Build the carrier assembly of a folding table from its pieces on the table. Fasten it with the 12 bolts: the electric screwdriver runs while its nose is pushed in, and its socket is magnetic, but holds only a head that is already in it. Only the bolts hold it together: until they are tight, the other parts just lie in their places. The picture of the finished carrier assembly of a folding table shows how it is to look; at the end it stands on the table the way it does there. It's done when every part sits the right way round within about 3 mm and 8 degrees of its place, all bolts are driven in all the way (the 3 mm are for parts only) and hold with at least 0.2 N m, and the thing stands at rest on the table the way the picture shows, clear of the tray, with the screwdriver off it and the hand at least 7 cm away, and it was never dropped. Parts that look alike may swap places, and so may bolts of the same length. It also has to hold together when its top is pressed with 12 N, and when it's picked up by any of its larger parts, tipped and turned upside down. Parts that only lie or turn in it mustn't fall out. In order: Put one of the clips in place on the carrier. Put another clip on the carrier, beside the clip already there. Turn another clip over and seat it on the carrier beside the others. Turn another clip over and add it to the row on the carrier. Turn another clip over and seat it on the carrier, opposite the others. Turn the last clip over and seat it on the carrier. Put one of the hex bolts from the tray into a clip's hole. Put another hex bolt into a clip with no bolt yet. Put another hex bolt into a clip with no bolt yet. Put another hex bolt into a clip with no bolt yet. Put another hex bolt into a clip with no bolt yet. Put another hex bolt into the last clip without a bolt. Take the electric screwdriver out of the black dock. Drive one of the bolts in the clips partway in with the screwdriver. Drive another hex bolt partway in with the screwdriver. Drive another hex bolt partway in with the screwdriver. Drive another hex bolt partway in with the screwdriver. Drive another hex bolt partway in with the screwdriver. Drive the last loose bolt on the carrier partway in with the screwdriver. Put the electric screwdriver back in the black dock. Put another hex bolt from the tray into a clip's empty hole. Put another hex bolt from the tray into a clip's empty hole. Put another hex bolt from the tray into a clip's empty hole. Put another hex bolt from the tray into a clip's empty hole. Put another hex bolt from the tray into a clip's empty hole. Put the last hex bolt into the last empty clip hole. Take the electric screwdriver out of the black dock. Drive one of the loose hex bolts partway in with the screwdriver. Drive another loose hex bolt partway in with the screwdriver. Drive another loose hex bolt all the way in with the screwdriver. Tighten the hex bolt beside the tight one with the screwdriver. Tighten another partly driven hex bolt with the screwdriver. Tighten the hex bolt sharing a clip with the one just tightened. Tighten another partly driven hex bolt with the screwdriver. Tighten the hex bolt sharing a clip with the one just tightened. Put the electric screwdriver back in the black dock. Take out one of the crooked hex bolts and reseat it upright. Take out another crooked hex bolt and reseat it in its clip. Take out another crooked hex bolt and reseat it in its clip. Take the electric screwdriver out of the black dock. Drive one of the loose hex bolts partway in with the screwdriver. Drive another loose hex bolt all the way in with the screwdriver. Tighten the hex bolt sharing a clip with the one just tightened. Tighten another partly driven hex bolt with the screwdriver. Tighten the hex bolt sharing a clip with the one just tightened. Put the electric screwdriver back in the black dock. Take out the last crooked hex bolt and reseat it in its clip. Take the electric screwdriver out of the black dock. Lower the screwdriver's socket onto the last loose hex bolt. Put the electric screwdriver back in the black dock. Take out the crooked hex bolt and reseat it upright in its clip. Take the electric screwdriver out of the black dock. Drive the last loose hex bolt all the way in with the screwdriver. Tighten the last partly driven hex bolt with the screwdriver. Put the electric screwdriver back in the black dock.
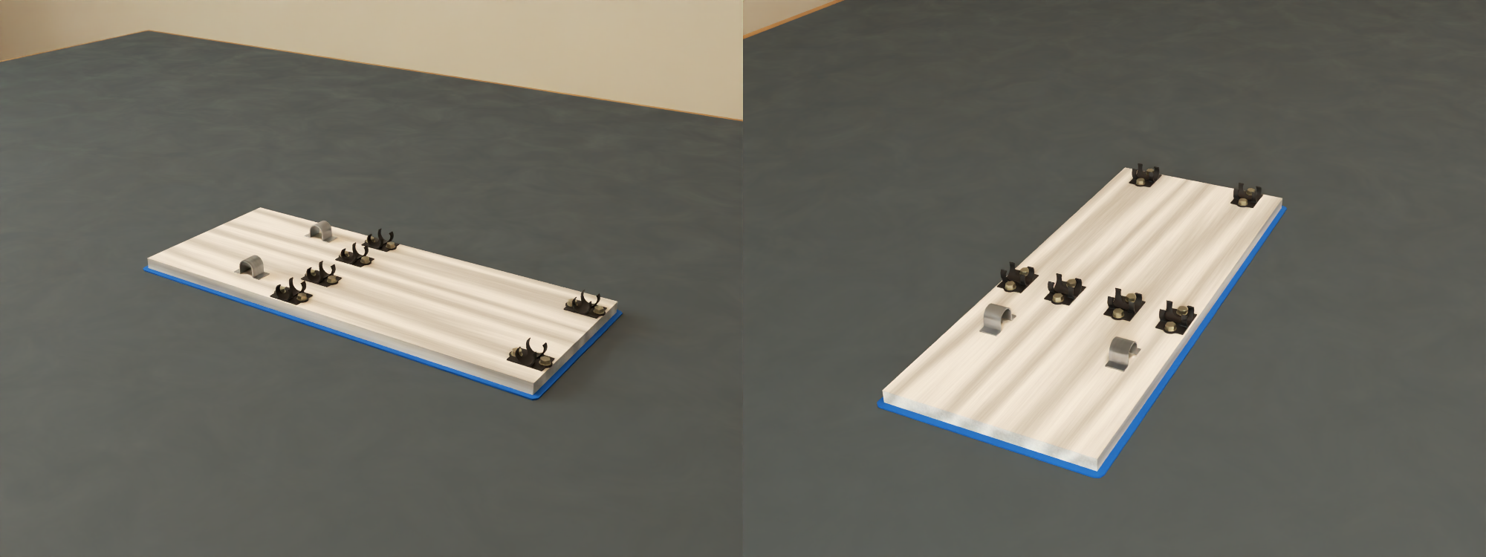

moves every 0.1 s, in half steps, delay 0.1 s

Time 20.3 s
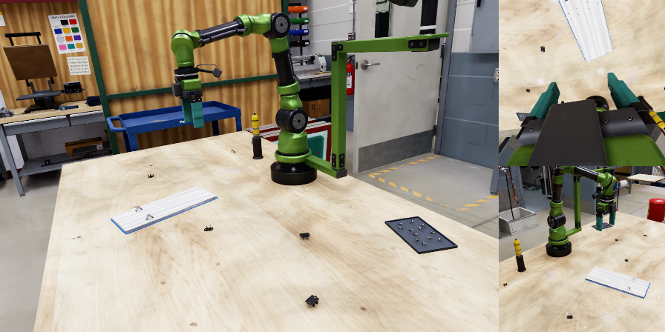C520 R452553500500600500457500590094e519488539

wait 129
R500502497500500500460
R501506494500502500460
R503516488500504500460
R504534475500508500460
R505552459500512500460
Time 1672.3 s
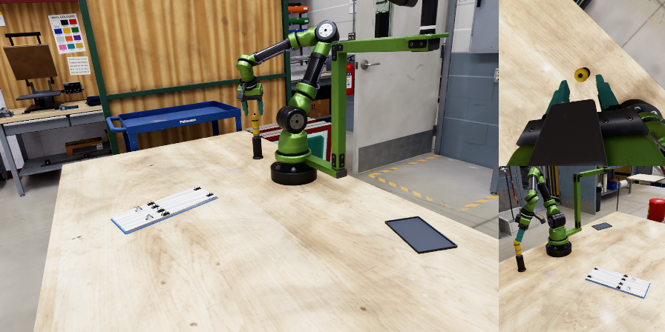C520 R497570607508591541598501479052e564497562

R504542519
R505540516
R503534515
R502528513
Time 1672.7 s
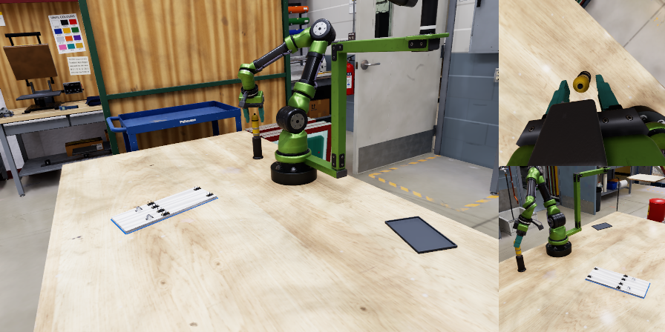C520 R498579610509591541598500478052e560496563

R502526513
R504526512
R503526510
R501522509
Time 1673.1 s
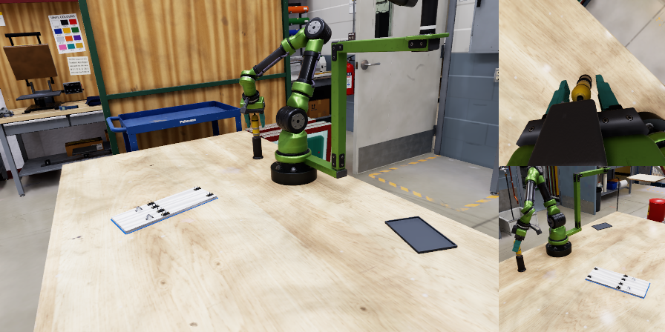C520 R499585613509591541598500479052e556494564

R500516507
R502510506
R502506503
hold
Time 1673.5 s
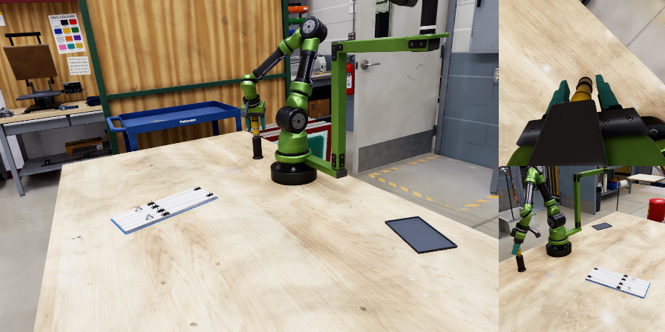C520 R499588615509591541598501478052e554494564

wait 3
Re408460411
Re408460411
Re408460411
Re408460411
Re408460411
Re408460411
Re408460411
hold
hold
R498500501502500499460
R498500501502500499460
R500500500499500498460
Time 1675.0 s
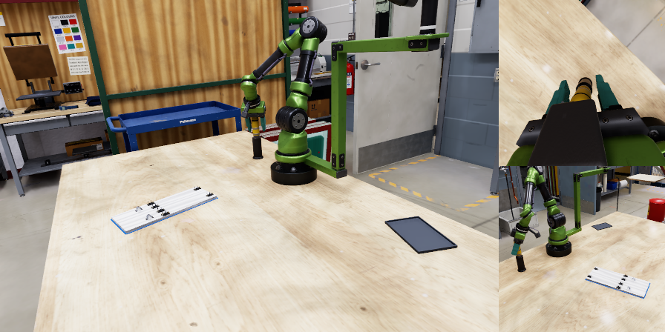C520 R499588615509590542598500479052e553493564

hold
R500500500500500500460
R500500500500500500490
R500500500500500500490
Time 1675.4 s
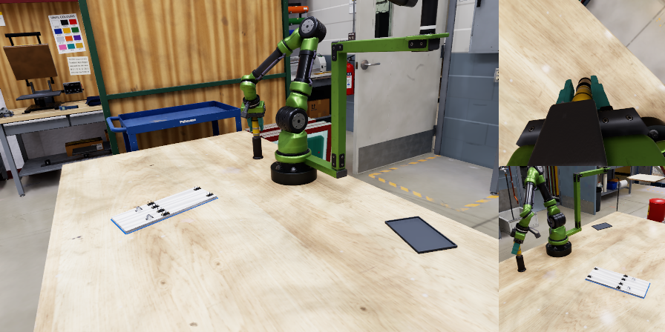C520 R499588615509591541598500479034e553493564

R500500500500500500490
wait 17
R500496500
R502486499
R502470499
R500454500
R497442500
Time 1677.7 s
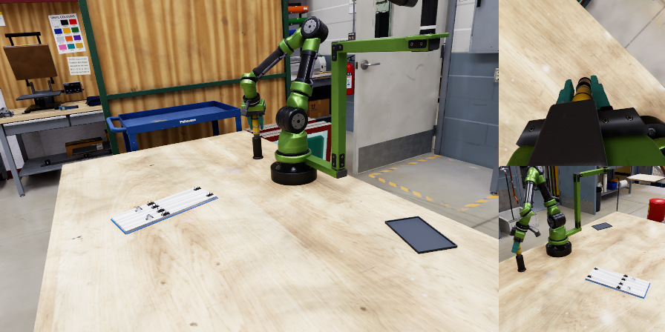C520 R499584614509591541598500479034e557494562

R497436500
R500432500e529510492
R501432502
R501432502
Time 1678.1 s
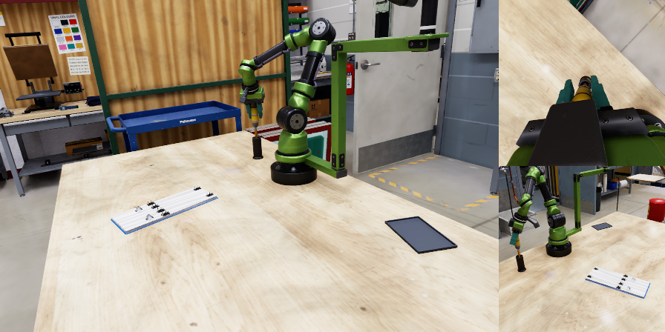C520 R499570614509591541598500479034e563496560

R497434500
R491436494500498500500
R479446488500496500500
R461466477500492500500e485494506
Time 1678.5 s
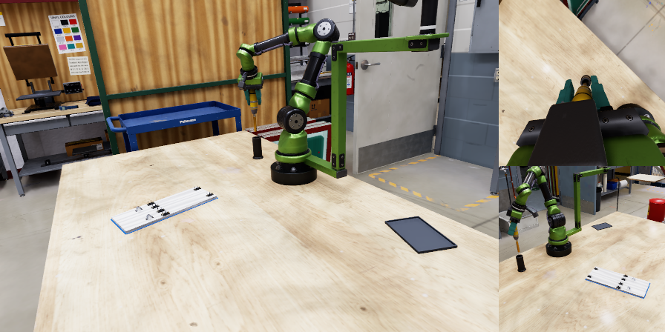C520 R498556614508591541598500480034e563496558

R441486463500488500500
R426502452500484500500
R421514446500482500500
R421520441500480500500
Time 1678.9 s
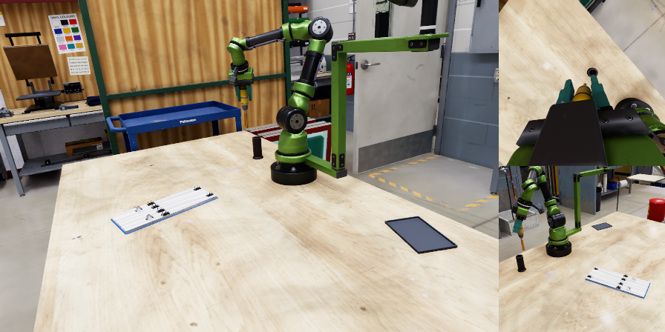C520 R485554605505591542599500489034e555493559

R422522440500480500500
R424520436501482502500e446486497
R428518434500482503500
R431518432498482501500
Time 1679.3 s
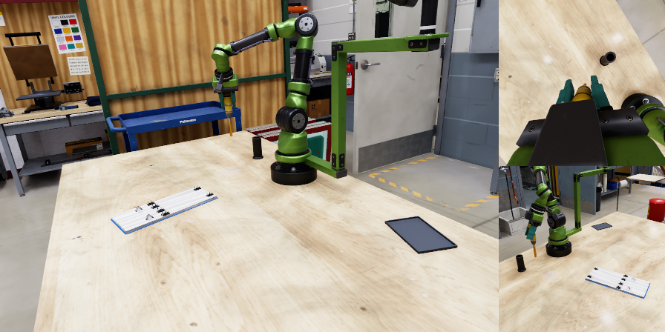C520 R468559592499590543600500503034e543489558

R431518429498480501500
R433518425498480501500
R439518423500482500500
R444518419500482500500
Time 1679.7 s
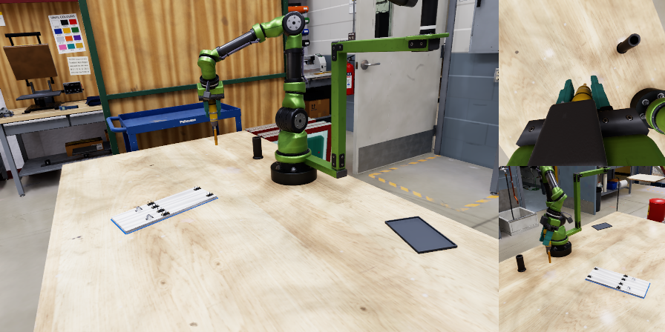C520 R454563576493591542599500517034e531487551

R448518414498480501500
R450518410498480501500
R453518408500482500500
R458520404500482500500
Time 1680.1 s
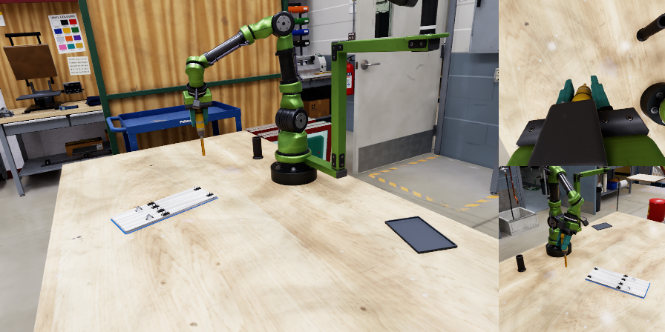C520 R443567558488591540595500530034e521487542

R462520399498482501500
R464520395498480501500
R467518393498482501500
R472518389500482500500
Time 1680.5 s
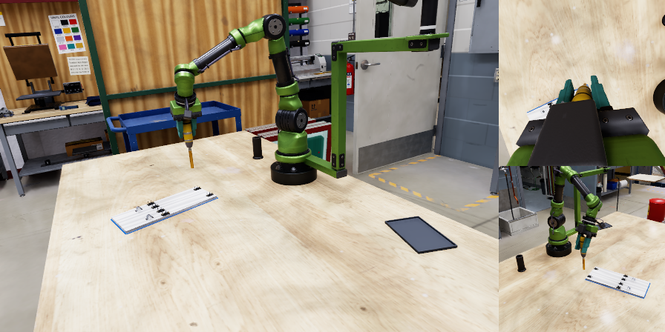C520 R435572536482591538590500543034e514490532

R475518387500482500500
R477520386500480500500
R477518386498480501500
R479516389498482501500
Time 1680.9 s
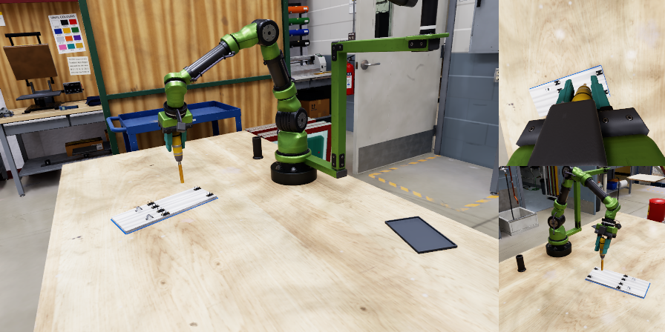C520 R430576512477591536584499555034e507494521

R484516403498486501500
R487518428500490500500
R492522454500492500500
R495528479
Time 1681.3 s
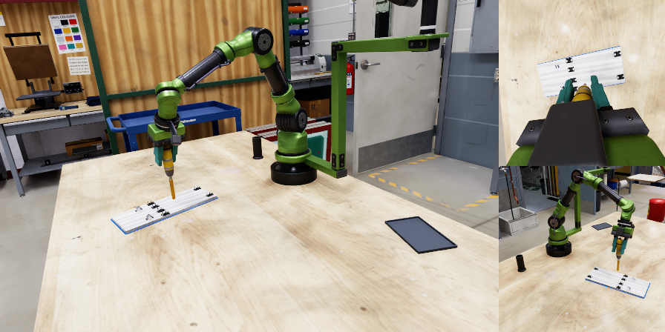C520 R426580493474591533578500563034e503500512

R498528494
R500520500
R500510500
hold
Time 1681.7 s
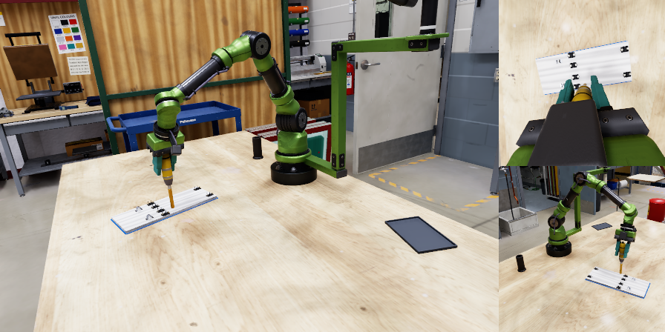C520 R426585491473591533577500564034e501501510

hold
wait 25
R500500500
R500502500
R500506500
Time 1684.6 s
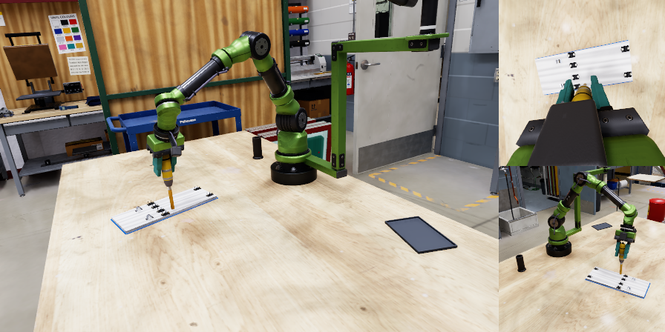C520 R426586491473591533577500564034e501501510

R500506500
R501504502
R501502502
R500502500
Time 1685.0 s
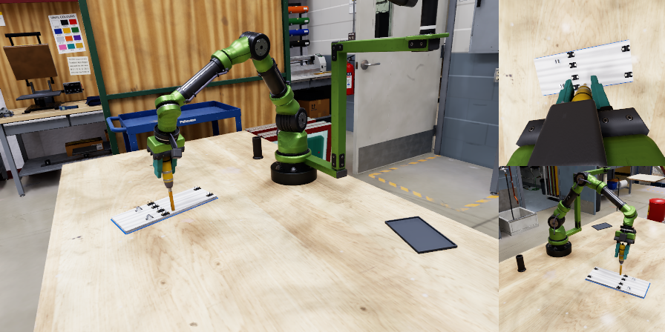C520 R426587492473591533577500563034e501501510

hold
hold
R500502500
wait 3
Re506502491
hold
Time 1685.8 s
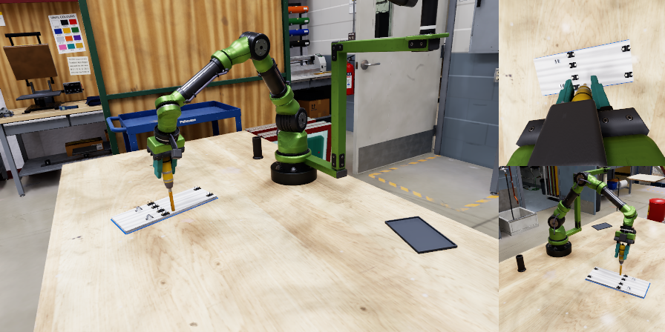C520 R426587492473591533577500564034e501501509

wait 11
R500500500
hold
R500498500
hold
R500494500
R500492500
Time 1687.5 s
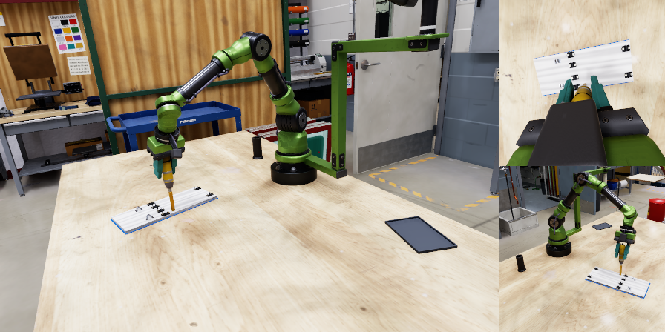C520 R426587492473591533577500564034e502501509

R499492498
R499492498
R500492500
R500492500
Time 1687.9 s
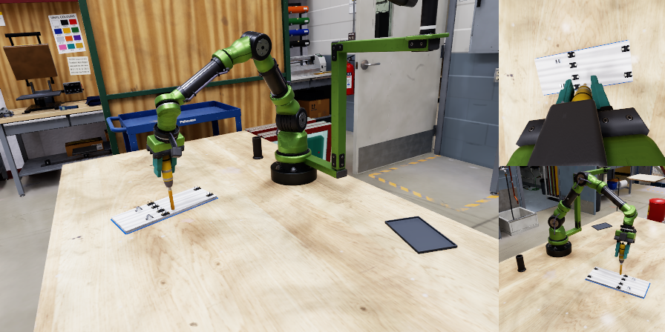C520 R426586491473591533577500564034e502501509

R500492500
R500492500
R500494500
R500494500
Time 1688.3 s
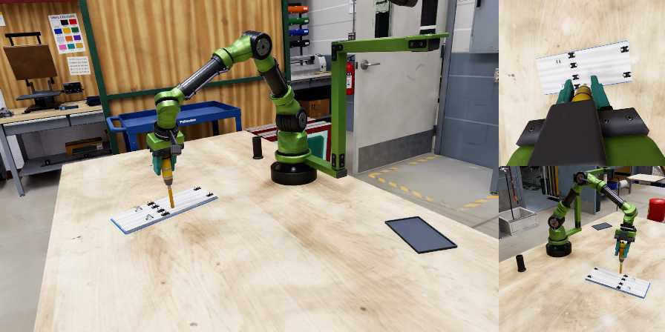C520 R426584492473591533577500564034e502501510

R500492500
R499490498
R495492494
R489494488
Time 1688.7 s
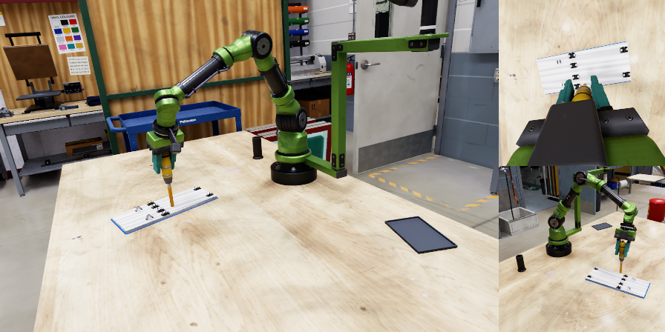C520 R426583491473591533577500564034e502501510

R480498475502500499500
R470500462
R468500459
R469500461
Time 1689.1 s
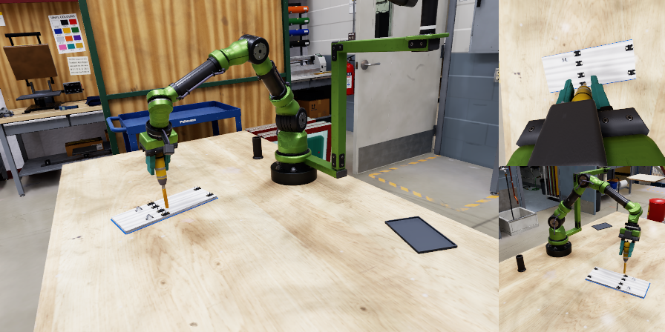C520 R421583485474591533577499563034e498506505

R479500471
R489500485
hold
R499498498
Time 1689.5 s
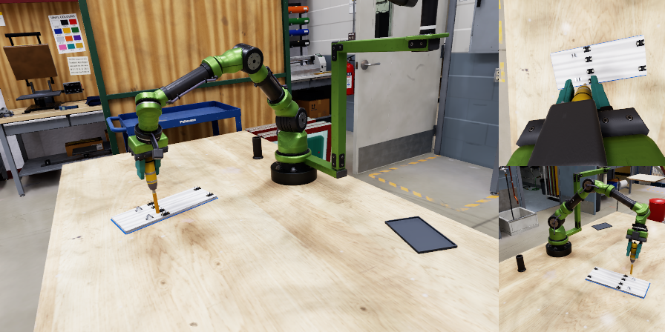C520 R417583480474591533577499564034e495509502

hold
hold
Re504504492
hold
hold
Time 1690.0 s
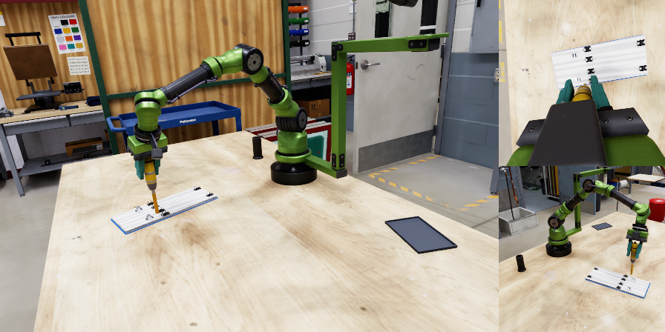C520 R417583480474591533577499564034e496510501

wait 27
R501500502
R502500503
R504500505
R504500505
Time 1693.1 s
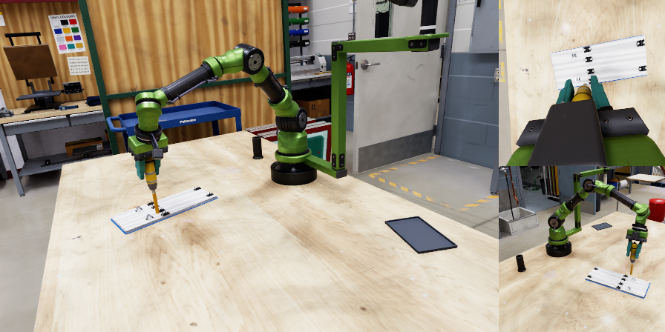C520 R417583481474591533577499564034e496509501

R502500503
R502500503
R502500503
R502500503
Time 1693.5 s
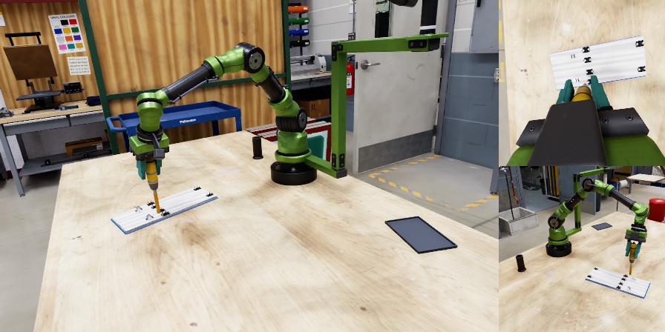C520 R418583482474591533577499564034e496509502

R502500503
R502500503
R502500503
R504500505
